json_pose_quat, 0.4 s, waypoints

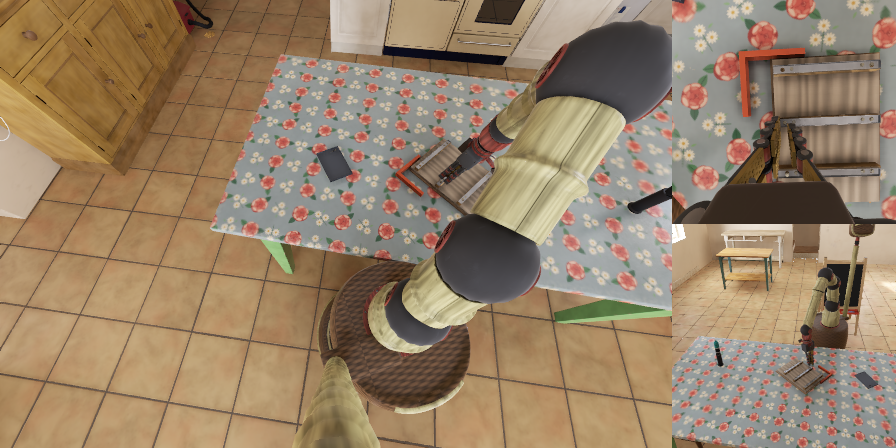R 413 -378 843, 17 10 -98, 40 -92 -2, 11. Base. Camera 32 167 1623, 38 -13 -91, -31 -95 0
{"arm": {"position": [0.413, -0.378, 0.843], "rotation": [0.030, -0.975, -0.200, -0.094], "gripper": 0.011}, "base": [0.000, 0.000, 0.000]}

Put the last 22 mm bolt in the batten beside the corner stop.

{"arm": {"position": [0.447, -0.339, 0.857], "rotation": [0.018, -0.991, -0.098, -0.086]}}
